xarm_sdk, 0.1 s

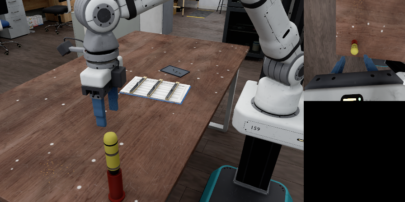R 593 -346 285, 0 0 -100, -98 -22 0, 58. Base. Camera 979 -30 603, -76 -40 -51, -46 89 0
arm.set_servo_cartesian([593.0, -346.1, 284.6, -180.0, 0.0, -77.5])
arm.set_gripper_position(448)
base.move(0.0, 0.0, 0.0)

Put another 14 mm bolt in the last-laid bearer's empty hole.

arm.set_servo_cartesian([593.1, -346.0, 284.4, -180.0, 0.0, -77.5])
base.move(-1.6, 0.0, 0.0)
